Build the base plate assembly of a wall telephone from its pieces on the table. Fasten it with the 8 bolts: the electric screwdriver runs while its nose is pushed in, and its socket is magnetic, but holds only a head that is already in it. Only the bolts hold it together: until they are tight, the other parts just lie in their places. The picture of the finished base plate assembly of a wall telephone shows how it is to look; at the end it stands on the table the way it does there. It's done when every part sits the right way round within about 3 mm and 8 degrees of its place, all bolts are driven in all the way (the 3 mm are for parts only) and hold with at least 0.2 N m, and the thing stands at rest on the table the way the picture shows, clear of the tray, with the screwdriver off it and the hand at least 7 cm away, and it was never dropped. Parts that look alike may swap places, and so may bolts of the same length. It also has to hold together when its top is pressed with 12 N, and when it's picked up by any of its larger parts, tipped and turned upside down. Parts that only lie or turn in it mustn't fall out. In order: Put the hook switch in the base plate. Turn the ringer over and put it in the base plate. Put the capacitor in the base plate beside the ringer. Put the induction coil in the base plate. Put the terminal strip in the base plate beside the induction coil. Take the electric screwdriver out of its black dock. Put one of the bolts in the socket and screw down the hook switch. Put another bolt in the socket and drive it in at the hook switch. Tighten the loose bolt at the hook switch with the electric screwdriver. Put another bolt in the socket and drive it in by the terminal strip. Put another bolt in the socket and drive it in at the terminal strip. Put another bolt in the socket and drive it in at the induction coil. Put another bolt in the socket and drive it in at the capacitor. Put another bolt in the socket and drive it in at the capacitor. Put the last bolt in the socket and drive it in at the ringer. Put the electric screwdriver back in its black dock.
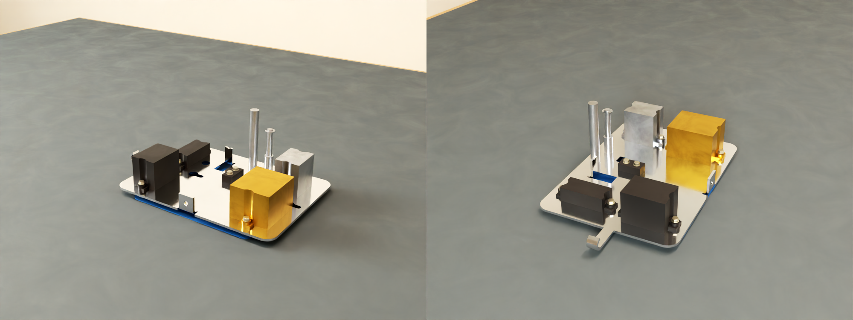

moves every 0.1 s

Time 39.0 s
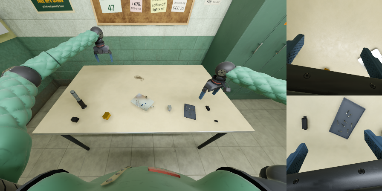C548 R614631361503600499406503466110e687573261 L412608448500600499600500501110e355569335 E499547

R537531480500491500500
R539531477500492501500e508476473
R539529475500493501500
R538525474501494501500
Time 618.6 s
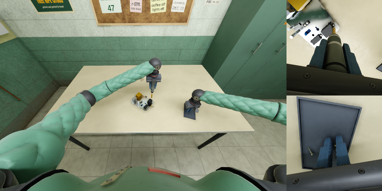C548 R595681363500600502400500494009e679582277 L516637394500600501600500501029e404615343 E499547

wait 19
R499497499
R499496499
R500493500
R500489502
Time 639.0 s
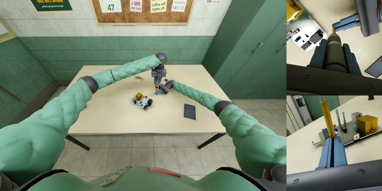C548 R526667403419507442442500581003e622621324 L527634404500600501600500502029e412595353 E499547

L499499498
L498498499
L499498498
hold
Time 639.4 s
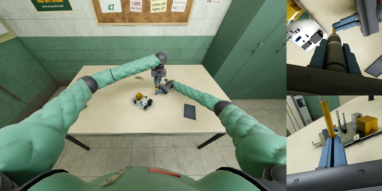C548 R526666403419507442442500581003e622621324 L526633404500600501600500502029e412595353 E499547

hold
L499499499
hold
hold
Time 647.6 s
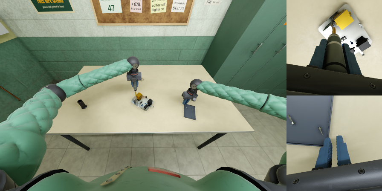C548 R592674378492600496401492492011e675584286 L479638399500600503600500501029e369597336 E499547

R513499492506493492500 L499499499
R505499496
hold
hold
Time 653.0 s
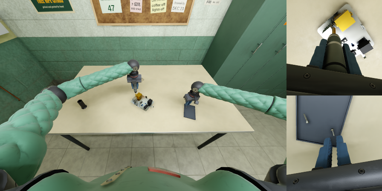C548 R596674376499600502401500486011e677582284 L479643399500600503600500501029e369600335 E499547

L499503498
L499502499
L499501499
L499501499
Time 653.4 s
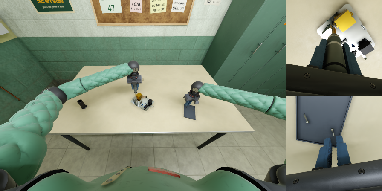C548 R596674376499600502401500486011e677582284 L479645399500600503600500501029e369601335 E499547

L499501498
L499501498
L499501499e503500503
Re497501507 L499501499
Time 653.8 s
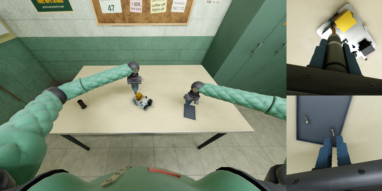C548 R596673376499600502401500486011e677582284 L479646399500600503600500501029e369601335 E499547

L499500499
L499500499
hold
hold
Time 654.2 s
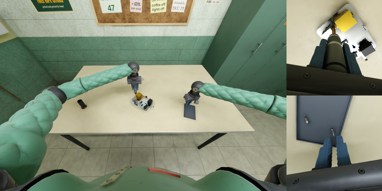C548 R596673376499600502401500486011e677581284 L479646399500600503600500501029e369600335 E499547

hold
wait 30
L500499499
L500498499
L499497499
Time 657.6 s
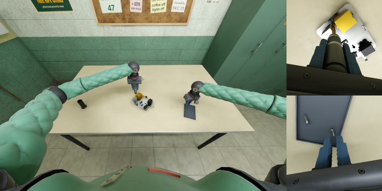C548 R596673376499600502401500486011e677581284 L480646399500600503600500501029e369600335 E499547

L499496499
hold
L499498499
L499500499
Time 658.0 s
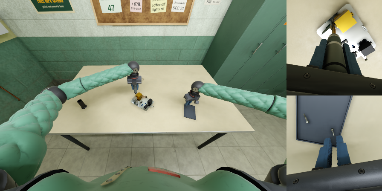C548 R596673376499600502401500486011e677581284 L479646399500600503600500501029e369600335 E499547

L499500499
L499500499
hold
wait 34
L500501499
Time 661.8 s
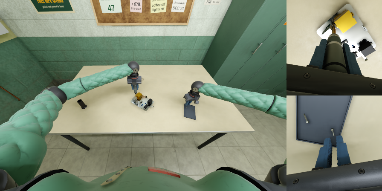C548 R596673376499600502401500486011e677581284 L479646399500600503600500501029e369600335 E499547

L500502499
L499502498
L499503498
hold
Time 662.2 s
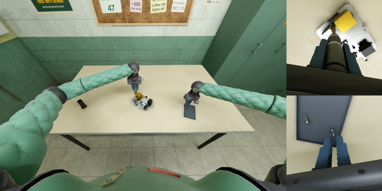C548 R596673376499600502401500486011e677581284 L480647399500600503600500501029e369601335 E499547

L499503499
hold
L499503499
hold
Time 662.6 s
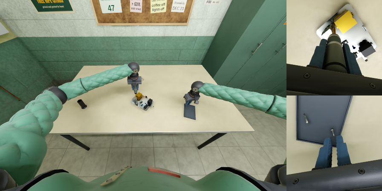C548 R596673377499600502401500486011e677581284 L480647399500600503600500501029e369601335 E499547

L499503498
L499503498
L499504499
hold
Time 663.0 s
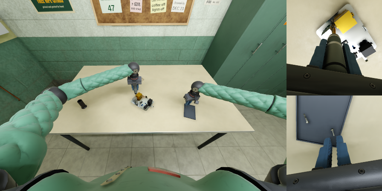C548 R596673377499600502401500486011e677581285 L480647399500600503600500501029e369601335 E499547

hold
hold
L499503498
hold
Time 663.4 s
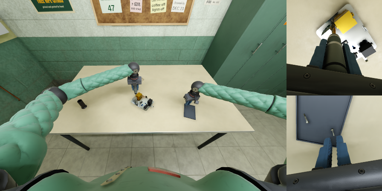C548 R596673377499600502401500486011e677581285 L480648399500600503600500501029e370601335 E499547

L499504498
hold
hold
hold
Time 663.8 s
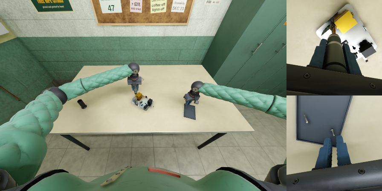C548 R596673377499600502401500486011e677581285 L480648399500600503600500501029e369601335 E499547

hold
L499504499
hold
hold
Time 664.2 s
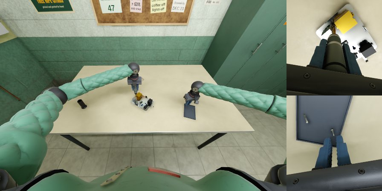C548 R596673377499600502401500486011e677581285 L480648400500600503600500501029e370601335 E499547

hold
hold
L499504498
hold
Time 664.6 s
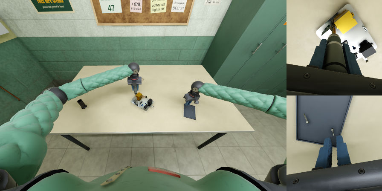C548 R596673377499600502401500486011e677581285 L480648400500600503600500501029e370601335 E499547

hold
hold
L499504499
hold
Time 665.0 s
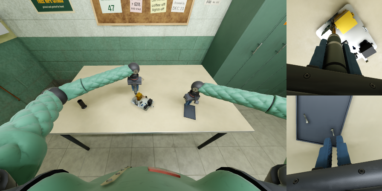C548 R596673377499600502401500486011e677581285 L480648400500600503600500501029e370601335 E499547

hold
hold
hold
L499504498
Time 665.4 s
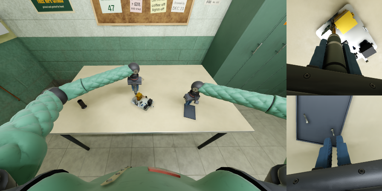C548 R596673377499600502401500486011e677581285 L480648400500600503600500501029e370601335 E499547

hold
hold
L499504499
hold
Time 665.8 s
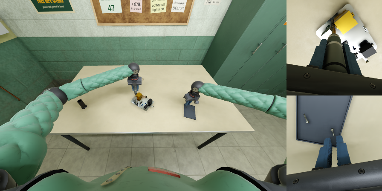C548 R596673377499600502401500486011e677581285 L480649400500600503600500501029e370601335 E499547

hold
hold
L499504498
hold
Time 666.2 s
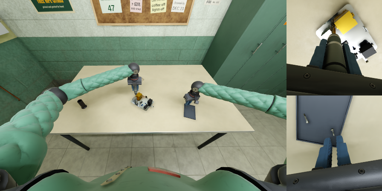C548 R596673377499600502401500486011e677581285 L480649400500600503600500502029e370602335 E499547

hold
hold
hold
hold
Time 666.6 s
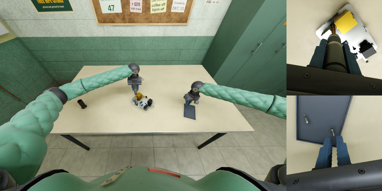C548 R596673377499600502401500486011e677581285 L480649400500600503600500501029e370602335 E499547

hold
hold
hold
hold
